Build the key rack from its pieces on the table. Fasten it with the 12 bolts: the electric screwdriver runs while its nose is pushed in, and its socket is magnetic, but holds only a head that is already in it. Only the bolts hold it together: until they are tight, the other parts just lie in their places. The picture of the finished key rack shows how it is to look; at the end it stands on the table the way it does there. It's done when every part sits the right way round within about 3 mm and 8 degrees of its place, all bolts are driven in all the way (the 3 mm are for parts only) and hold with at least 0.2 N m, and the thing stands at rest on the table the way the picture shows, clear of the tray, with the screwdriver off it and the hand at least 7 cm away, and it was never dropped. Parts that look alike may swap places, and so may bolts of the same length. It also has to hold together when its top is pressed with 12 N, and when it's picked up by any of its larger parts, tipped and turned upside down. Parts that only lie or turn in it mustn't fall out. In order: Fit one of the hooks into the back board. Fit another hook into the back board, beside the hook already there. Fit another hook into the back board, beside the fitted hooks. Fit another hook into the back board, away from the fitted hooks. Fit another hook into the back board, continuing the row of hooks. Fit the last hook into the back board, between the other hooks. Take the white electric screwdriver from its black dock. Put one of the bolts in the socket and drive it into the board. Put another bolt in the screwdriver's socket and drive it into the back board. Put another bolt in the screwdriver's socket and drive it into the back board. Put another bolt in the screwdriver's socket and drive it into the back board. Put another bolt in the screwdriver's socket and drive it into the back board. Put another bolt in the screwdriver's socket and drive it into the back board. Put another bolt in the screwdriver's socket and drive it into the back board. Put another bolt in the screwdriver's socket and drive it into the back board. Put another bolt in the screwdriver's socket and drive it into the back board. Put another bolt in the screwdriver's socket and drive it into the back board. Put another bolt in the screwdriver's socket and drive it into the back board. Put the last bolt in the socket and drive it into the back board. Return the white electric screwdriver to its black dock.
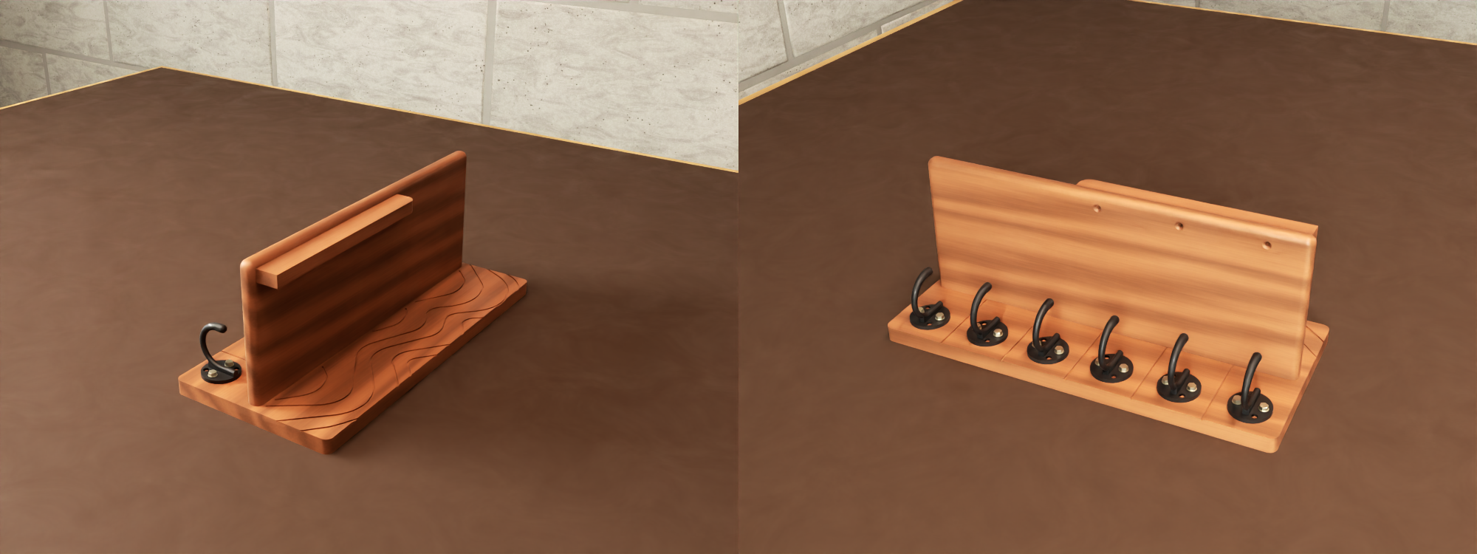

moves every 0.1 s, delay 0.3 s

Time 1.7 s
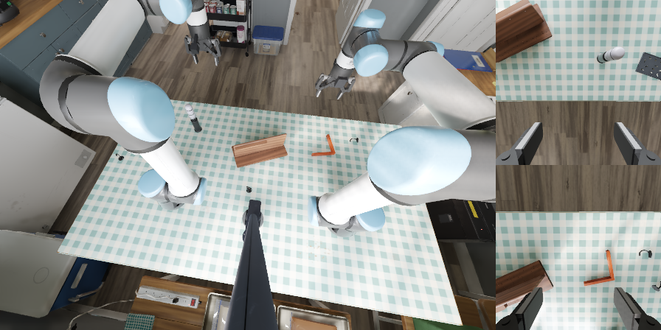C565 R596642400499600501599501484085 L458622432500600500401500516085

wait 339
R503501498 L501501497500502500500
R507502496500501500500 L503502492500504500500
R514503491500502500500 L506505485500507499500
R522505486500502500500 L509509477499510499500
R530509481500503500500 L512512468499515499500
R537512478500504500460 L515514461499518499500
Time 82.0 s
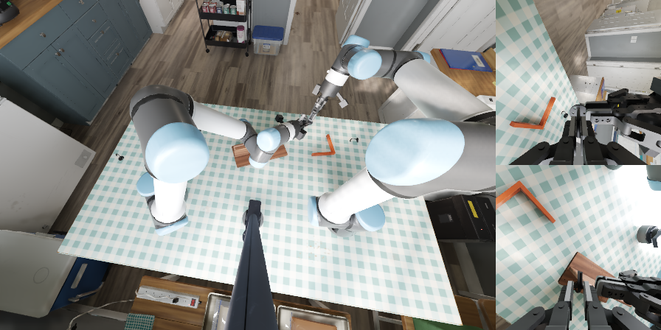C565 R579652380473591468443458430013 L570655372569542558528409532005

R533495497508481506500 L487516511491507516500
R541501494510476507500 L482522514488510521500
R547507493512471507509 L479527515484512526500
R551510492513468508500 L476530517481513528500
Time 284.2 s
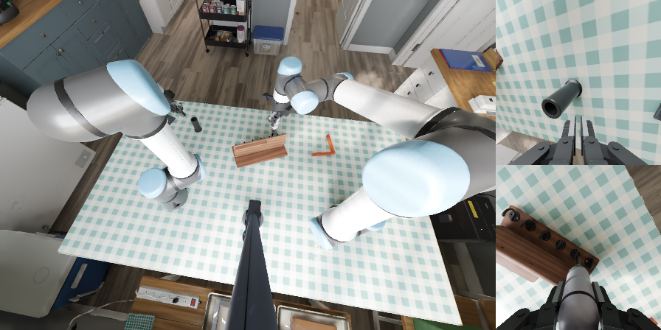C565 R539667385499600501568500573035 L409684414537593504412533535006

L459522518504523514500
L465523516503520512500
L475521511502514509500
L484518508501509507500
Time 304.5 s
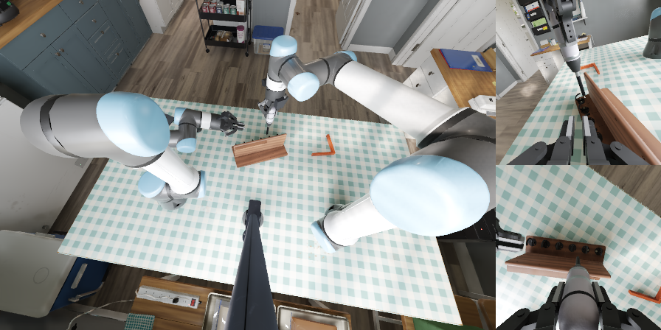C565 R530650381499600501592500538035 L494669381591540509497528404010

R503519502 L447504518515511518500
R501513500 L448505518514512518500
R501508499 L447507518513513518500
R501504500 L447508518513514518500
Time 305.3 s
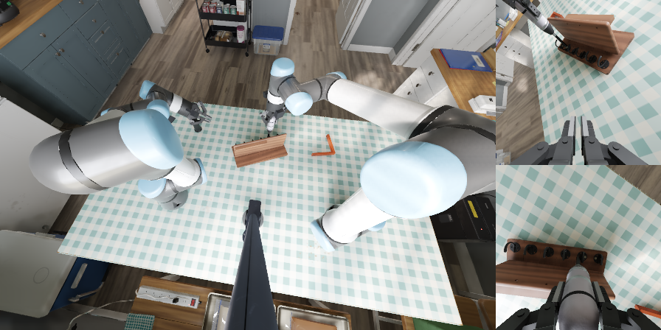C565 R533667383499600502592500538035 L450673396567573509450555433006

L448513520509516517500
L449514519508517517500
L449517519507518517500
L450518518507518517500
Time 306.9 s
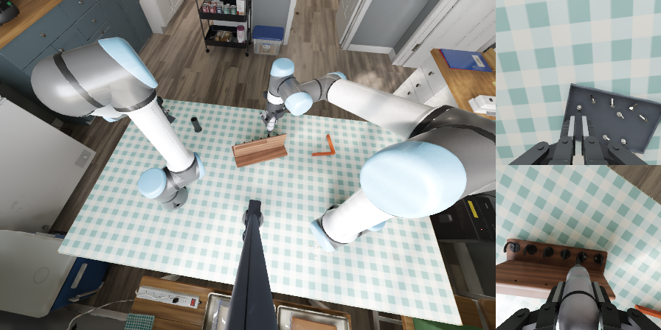C565 R533667383499600501593500538035 L377703423503600505404502526006

hold
hold
hold
hold
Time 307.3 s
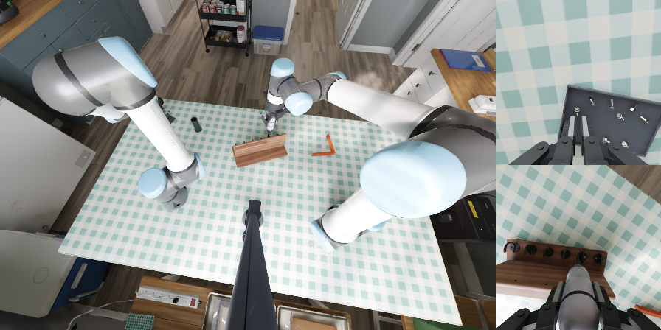C565 R533667383499600501593500538035 L376704423502600505404500527006

hold
hold
hold
hold
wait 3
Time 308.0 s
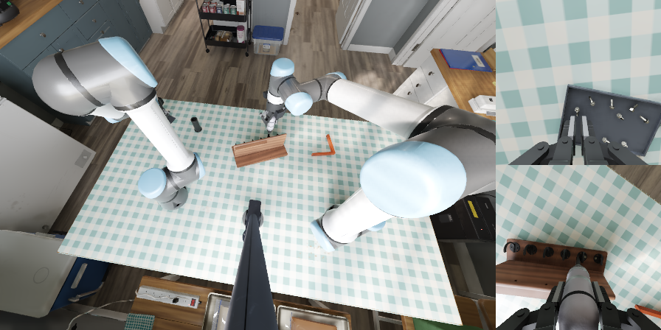C565 R533667383499600501593500538035 L376704423501600505404500527006

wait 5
L500501501
R501500501 L500502501
R501501501 L501503500
R502502501 L501505500500499500500
R502502501 L501506501
R501502501 L501506501
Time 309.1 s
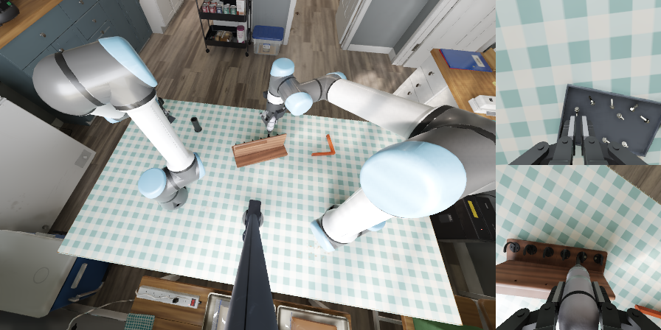C565 R533667383499600502592500538035 L376704423501600505404500527006

R500502500 L501505501
R500502500 L501505500
R500501500 L500503500
R500500500
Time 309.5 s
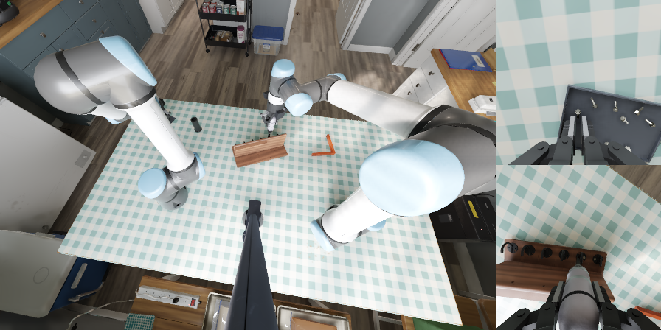C565 R533668384499600501592500538035 L377707424501600505403500526006

L500501500500500500495
L500498500
L500501500
hold
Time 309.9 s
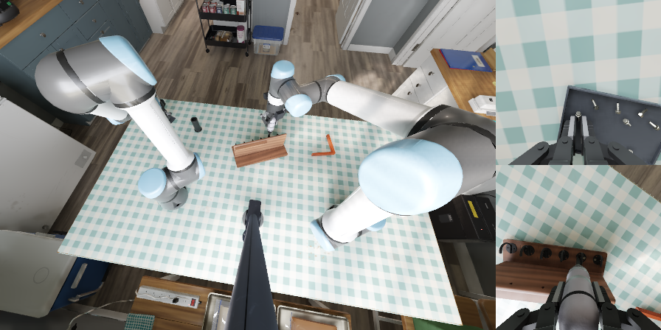C565 R533669384499600501593500538035 L377708424501600505403500526006

hold
hold
hold
hold
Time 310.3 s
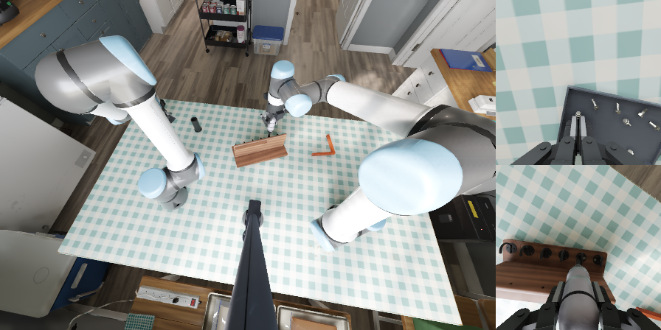C565 R533669384499600501592500538035 L377708424501600505403500526002

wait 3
L500500500
R500501500 L500498500
R500502500 L501495499
R500503500 L503489499
R500503500 L506484498499498499500
R500504500 L514478495498496497500
R500505499 L523475492496495495500
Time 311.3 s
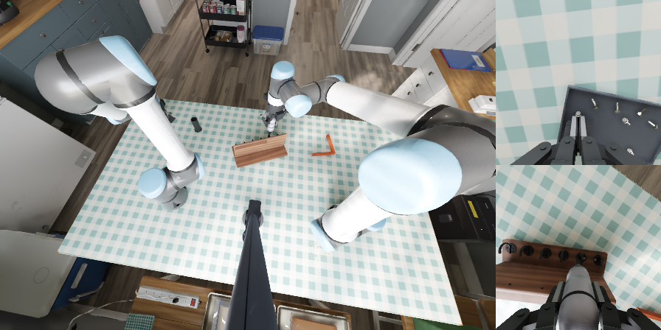C565 R533670384499600501593500538035 L377707423501600505403500526002

R500504499 L532474489494493493500
L540475485491490491500
R500503500 L546476483490489491500
L549477482490489491500
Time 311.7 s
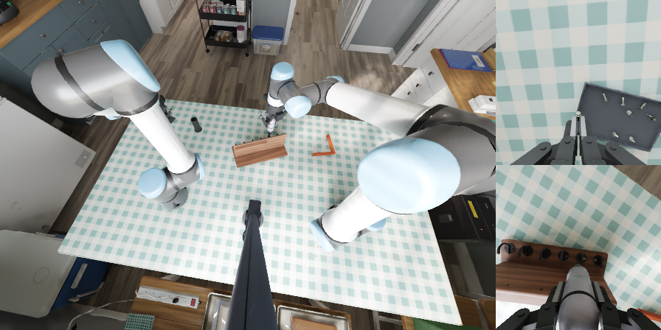C565 R533671384499600502593500538035 L383698421505600502402504521002

R500504500 L549480481489489490500
L550482482488489490500
L551483482488489491500
L550484482488489491500
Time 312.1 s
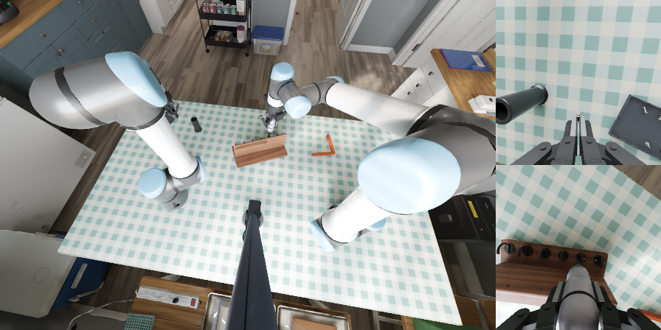C565 R533671384500600502592500538035 L402688414517598491402517504002

L551486481487489491500
R500504500 L552487480486489492500
L553488480486489493500
L553489481486490493500
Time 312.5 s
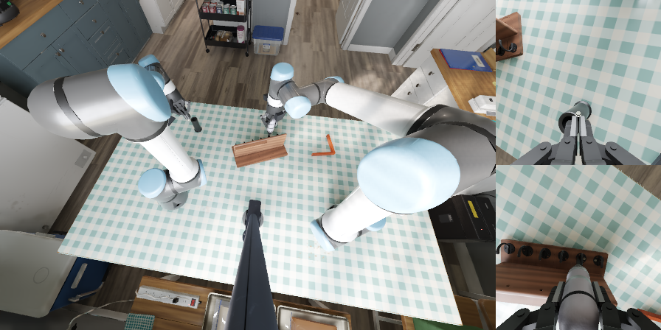C565 R533671384500600501592500538035 L424680406531593479405528484002

L552489480486490493500
L552489480486490493500
L552491480485491493500
L553493480484491493500
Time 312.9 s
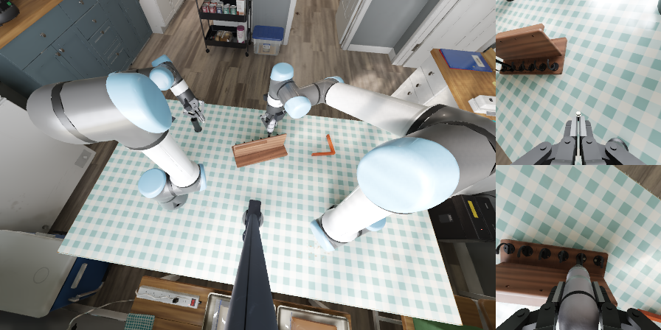C565 R533671384500600501592500538035 L446675397543584467412531464002

L552495480484491494500
L552497481485491495500
L552498481484492495500
R500504500 L552500481484493495500
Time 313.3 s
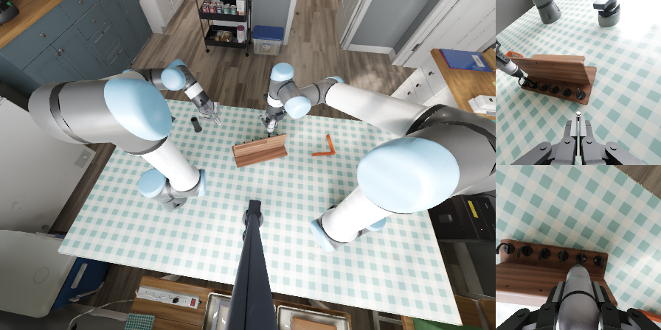C565 R533671384500600501592500538035 L469671388554572457420528446002

L551502481484493495500
L551504481484493495500
L547507484485494496500
R500504499 L539509487487495497500
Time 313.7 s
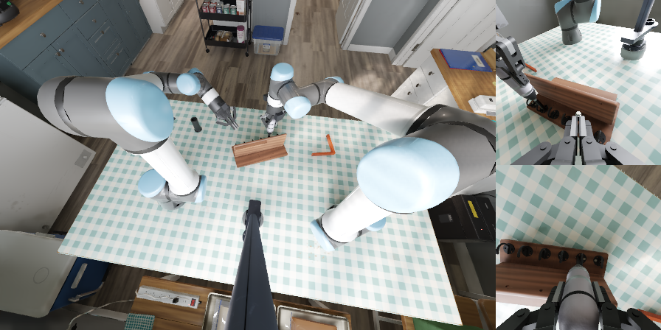C565 R533671384500600501592500538035 L491670379563558448428517433002

L529510490490496497500
R500503500 L520510493493497498500
L511508496496498499500
L505506498
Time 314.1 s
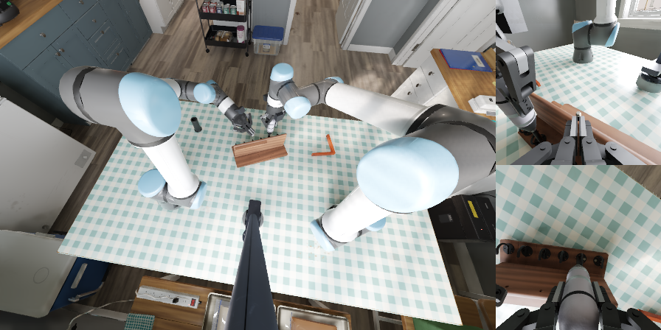C565 R533672384500600501592500538035 L511673371569543442434504425002

hold
L500501500500499500500
hold
hold
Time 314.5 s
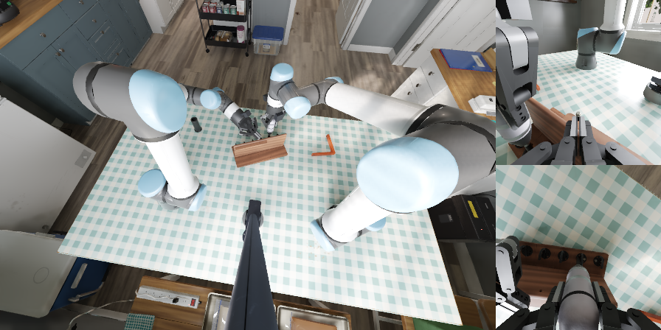C565 R533672384500600501592500539035 L516676369571538441436500423002

hold
hold
L500502500
hold
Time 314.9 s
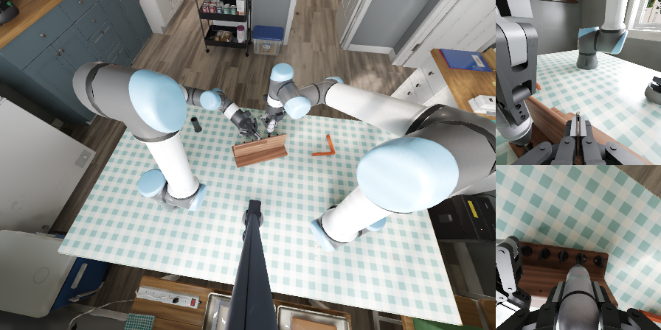C565 R533672384500600501592500538035 L516676369572538442437500422002

L500502500
L500502500
L500503500
L500503500
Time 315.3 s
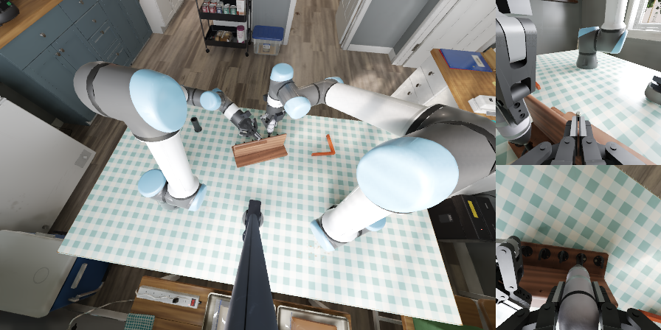C565 R533672384500600501592500538035 L516677369572538441437500422002

L500503500
L500502500
R500499500 L500500500
hold
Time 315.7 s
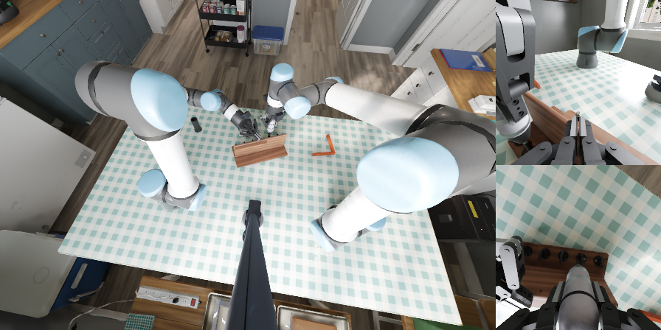C565 R533672384500600501592500538035 L516678369572538441437500422002

hold
hold
hold
hold
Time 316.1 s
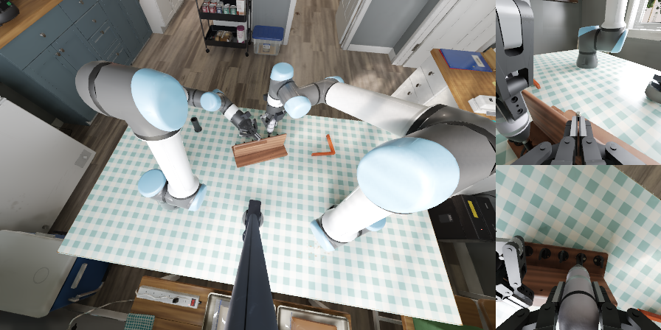C565 R533671384500600501592500538035 L516678369572538441437500422002

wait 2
R500498500
R500495500 L500501500
R499491500
R499486500
R500481500
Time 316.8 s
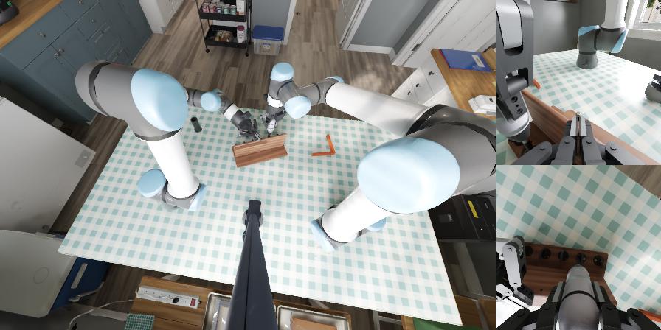C565 R533671384500600501592500538035 L516678369572538441437500422002

R500477500
R500475500
R500477500
R500484501
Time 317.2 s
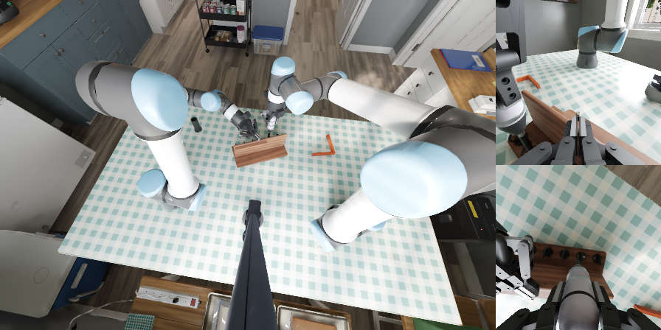C565 R533665384499600502593500538035 L516678369572537441437500422002

R500491500
R500496500
hold
hold
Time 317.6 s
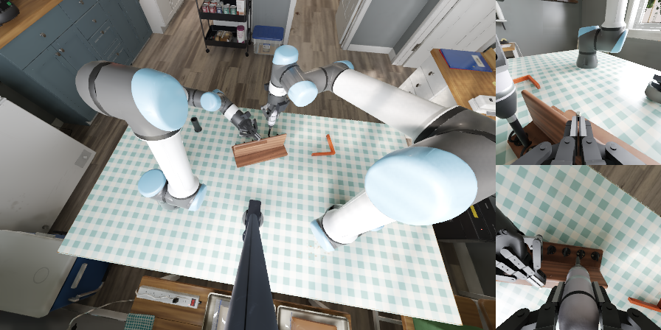C565 R533657384499600502593500538035 L516678369572537441437500422002

hold
hold
hold
hold
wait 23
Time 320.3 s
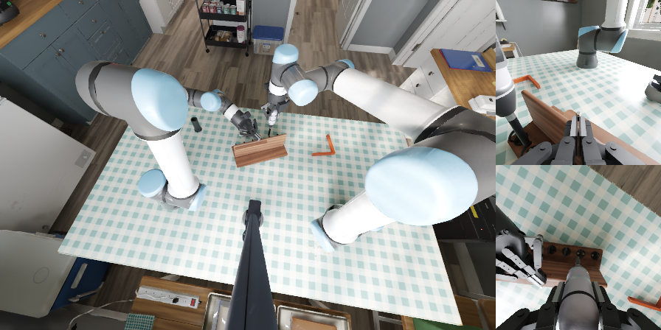C565 R533656384499600501593500538035 L516678369572537441437500422002

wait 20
R500498500 L500500500
R499495500500499500500 L499498501500500499500
R496491499500498500500 L498496503499500499500
R493485497500497500500 L496492509498500498500
R489479496500495500500 L493490513497501496500
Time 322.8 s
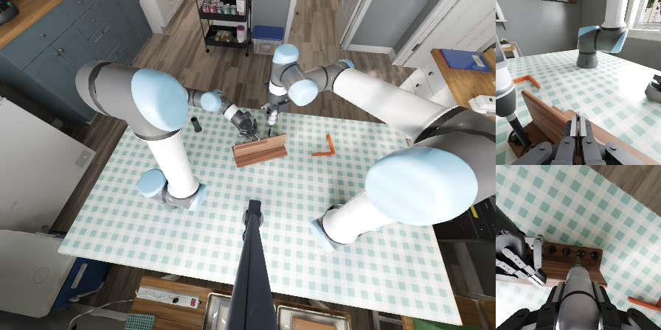C565 R533656384499600501593500538035 L516678369572537441437500422002

R485471496500494500500 L491489516496501494500
R481466495500493500500 L490491516495500494500
R478463494500491500500 L492493514496500495500
R476463493500491500500 L494496510497501497500
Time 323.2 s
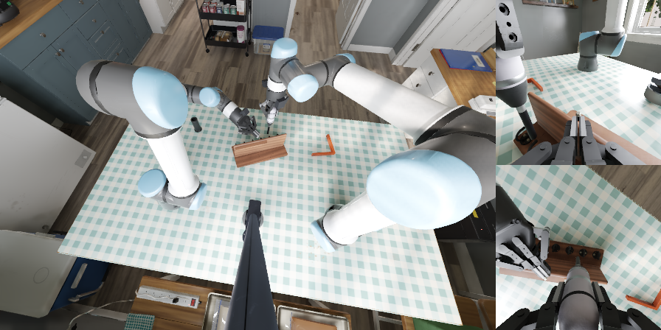C565 R530650383499600502590500543035 L515675373573534441437500422002

R478469493500492500500 L497498506498501498500
R482477494500494500500
R487485496499496501500
R491491498499497501500
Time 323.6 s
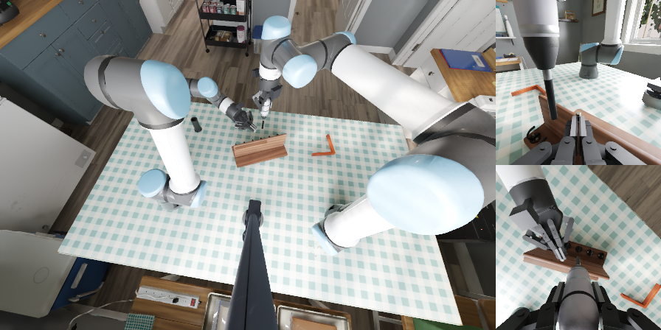C565 R521635380500600502585499553035 L511672378575525439437500423002

R495497499500498500500
R498501500
hold
hold
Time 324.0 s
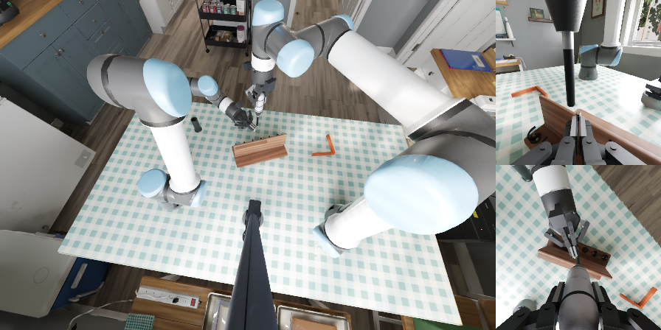C565 R515628378499600501581500559035 L511672379575524438437500423002

hold
hold
hold
hold
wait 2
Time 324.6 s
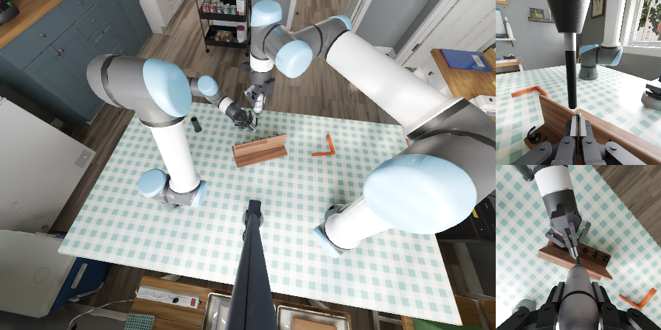C565 R514628378499600502580500560035 L511672379575524439437500423002

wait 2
R500500499
R499502497
R498503496
R498504497
R499504498500499500500
R500503499500498500500
R500502499500498500500
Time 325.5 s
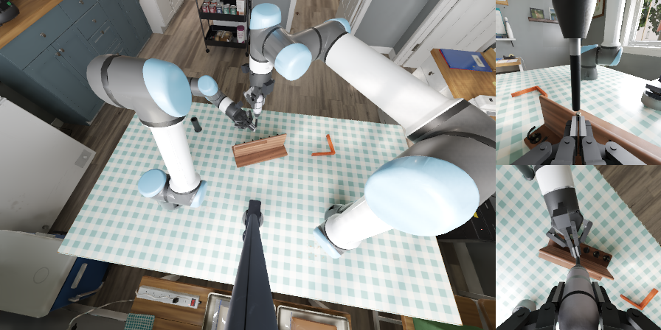C565 R514630377499600502580499560035 L511672379575524439437500423002

R500501499500497500500
R500501499500497500500
R501500500500497500500
R502500501499497500500 L500499500
